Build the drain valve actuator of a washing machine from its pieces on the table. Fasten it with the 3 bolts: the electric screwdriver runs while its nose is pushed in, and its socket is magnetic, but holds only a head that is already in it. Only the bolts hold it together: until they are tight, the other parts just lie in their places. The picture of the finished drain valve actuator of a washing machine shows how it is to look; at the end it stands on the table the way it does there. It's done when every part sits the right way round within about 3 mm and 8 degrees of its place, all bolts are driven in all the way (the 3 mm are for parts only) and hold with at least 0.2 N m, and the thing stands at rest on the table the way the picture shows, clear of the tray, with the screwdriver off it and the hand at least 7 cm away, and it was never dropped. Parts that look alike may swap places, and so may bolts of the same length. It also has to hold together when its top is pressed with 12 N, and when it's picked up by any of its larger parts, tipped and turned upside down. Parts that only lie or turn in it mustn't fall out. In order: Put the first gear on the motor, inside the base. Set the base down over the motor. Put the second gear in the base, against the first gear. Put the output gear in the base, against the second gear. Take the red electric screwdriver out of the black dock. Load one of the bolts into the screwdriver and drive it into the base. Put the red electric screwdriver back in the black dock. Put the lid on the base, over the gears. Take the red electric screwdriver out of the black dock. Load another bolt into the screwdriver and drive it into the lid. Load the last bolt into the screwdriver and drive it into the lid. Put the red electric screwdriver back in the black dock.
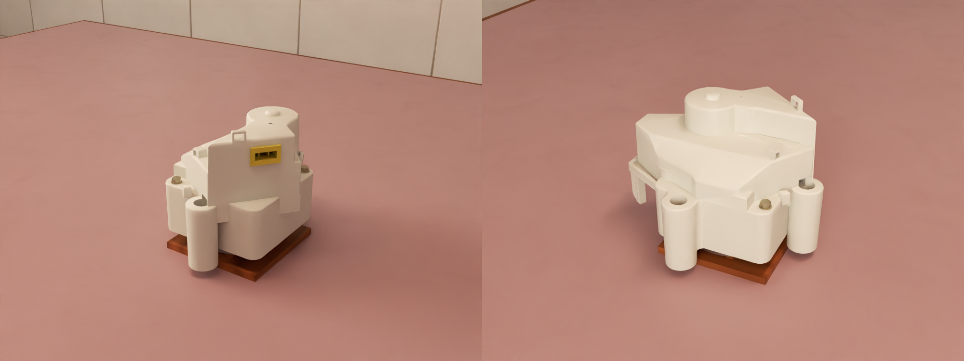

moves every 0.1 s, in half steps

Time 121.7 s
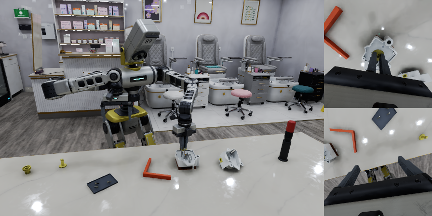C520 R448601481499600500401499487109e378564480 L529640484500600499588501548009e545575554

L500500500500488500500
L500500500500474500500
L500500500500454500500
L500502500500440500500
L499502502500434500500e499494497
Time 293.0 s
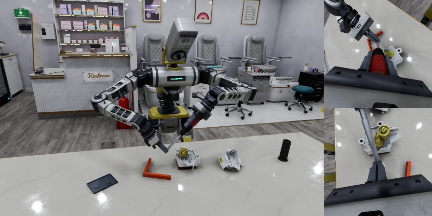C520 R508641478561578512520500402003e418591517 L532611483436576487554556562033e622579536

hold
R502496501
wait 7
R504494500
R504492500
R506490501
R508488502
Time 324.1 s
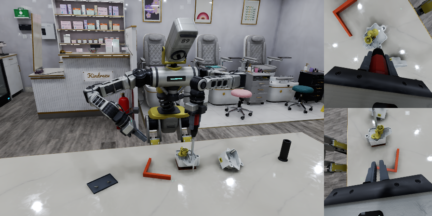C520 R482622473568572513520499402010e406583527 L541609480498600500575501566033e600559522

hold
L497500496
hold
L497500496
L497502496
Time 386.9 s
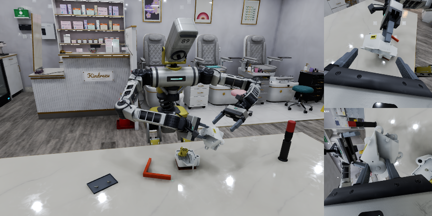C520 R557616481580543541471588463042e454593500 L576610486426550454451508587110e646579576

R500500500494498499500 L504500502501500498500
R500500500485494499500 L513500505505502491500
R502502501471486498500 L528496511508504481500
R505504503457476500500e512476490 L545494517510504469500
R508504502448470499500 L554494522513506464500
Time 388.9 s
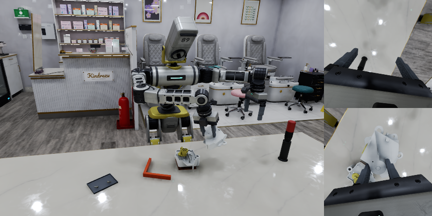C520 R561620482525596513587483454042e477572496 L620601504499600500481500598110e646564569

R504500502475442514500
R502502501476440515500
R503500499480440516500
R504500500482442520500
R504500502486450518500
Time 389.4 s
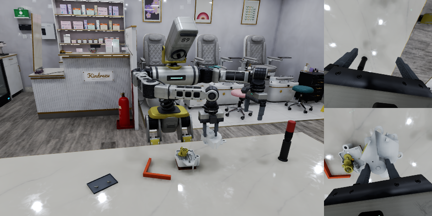C520 R562621482505600503599495510042e488567498 L620601504499600500481500598110e646564569

R502500501492464511500
R501498498496480507500
R500500500498492504500
hold
R500500500
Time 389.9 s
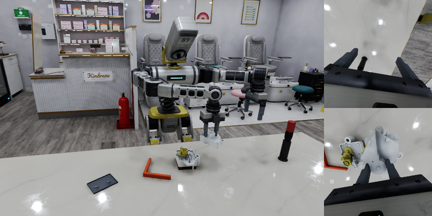C520 R562621482500600500597500523042e492565499 L620601504499600500481500598110e646564569

hold
hold
hold
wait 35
R496500500
R486500497
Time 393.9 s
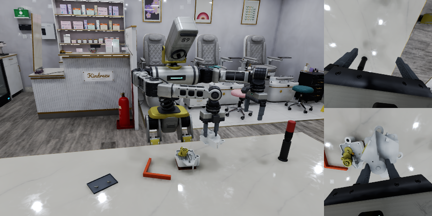C520 R562621482500600500597500523042e492565499 L620601504499600500481500598110e646564569

R470500493
R448502486
R428502482
R412502478
R408502476
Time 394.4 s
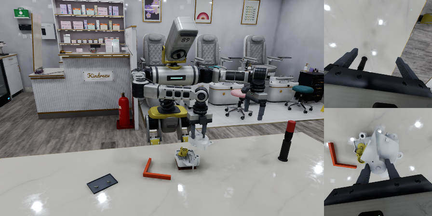C520 R543621477500600499597500523042e476566495 L620601504499600500481500598110e646564569

R415504477
R430506483500500500500
R454508489
R476514494
R490532497
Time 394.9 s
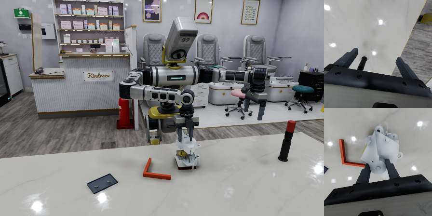C520 R530625474501600500597499523042e460567495 L620601504499600500481500598110e646564569

R496542498
R500540500
R503532504
R503524504
R504516502
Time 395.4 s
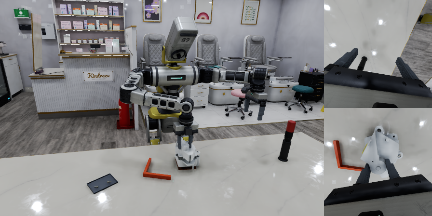C520 R530634474500600500597500523042e461572495 L620601504499600500481500598110e646564569

R502510501
R500508500
R498504499
R498502499502500501500
R500500500
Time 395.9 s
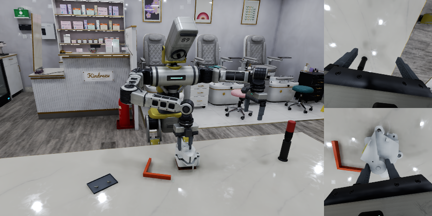C520 R530635474500600500597500523042e461573495 L620601504499600500481500598110e646564569

R502500501
hold
R501500503
R499500502
R497500501
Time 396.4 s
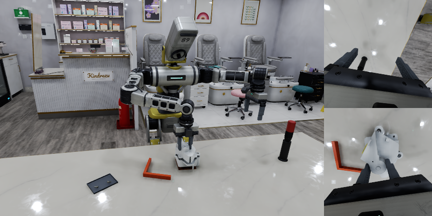C520 R530636475500600500597500523042e461573495 L620601504499600500481500598110e646564569

hold
R499500497
hold
R501502498
R503500499
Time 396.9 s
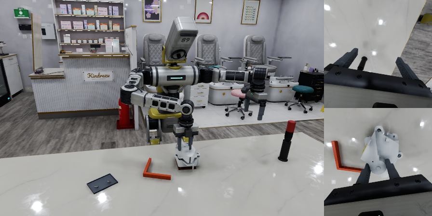C520 R530636474500600500597500523042e461573495 L620601504499600500481500598110e646564569

hold
R500500500
R499500502
hold
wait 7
R500502500
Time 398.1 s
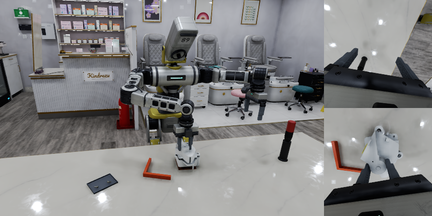C520 R530636474500600500597500523042e461573495 L620601504499600500481500598110e646564569

R500504500
R500506500
R499504497
hold
R501502498
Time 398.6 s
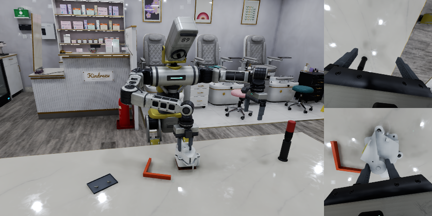C520 R530637474500600501597500523042e461573495 L620601504499600500481500598110e646564569

hold
R502504501
R499504502
hold
hold
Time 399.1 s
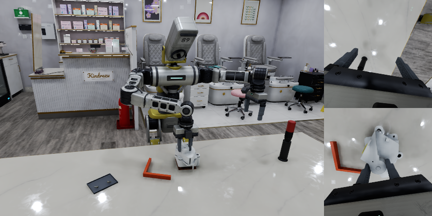C520 R530637475500600500597500523042e461574495 L620601504499600500481500598110e646564569

R498500499
hold
R499502497
hold
R501502498
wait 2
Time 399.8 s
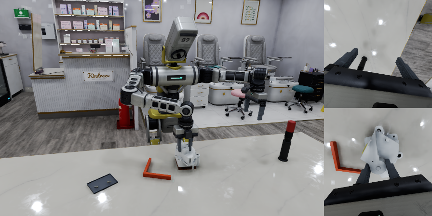C520 R530638475500600500597500523042e461574495 L620601504499600500481500598110e646564569

R500502500
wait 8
R500502500502500501500
R500502500504500502500
R500502500503500504500
R500502500498500504500
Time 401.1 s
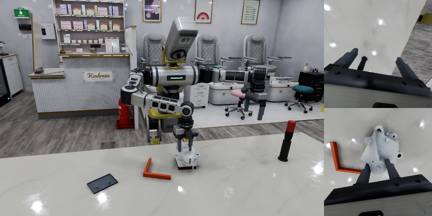C520 R530638475500600501597500523042e462574495 L620601504499600500481500598110e646564569

R500502500496500503500
R501502498496500500500
R500500500499500497500
R500498500504500497500
R500500500504500500500
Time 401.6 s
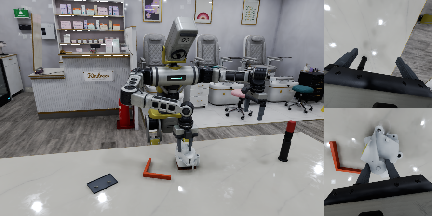C520 R530638475500600500597500523042e461574495 L620601504499600500481500598110e646564569

R500500500504500502500
R500500500501498503500
R500500500497498501500
R500500500496500500500
R501500498496500498500
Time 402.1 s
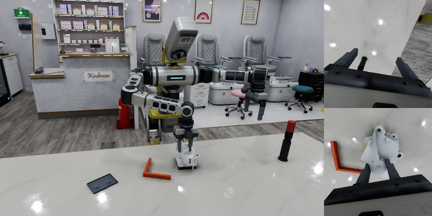C520 R530638475499600499597501523042e462574495 L620601504499600500481500598110e646564569

R501500498499500497500
R500500500502500496500
R500504500
R500506500
R500508500
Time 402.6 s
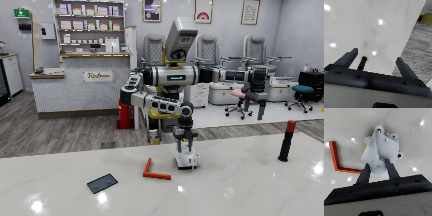C520 R530638475501600500597499523042e461574495 L620601504499600500481500598110e646564569

hold
hold
hold
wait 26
R500506500501500498514
hold
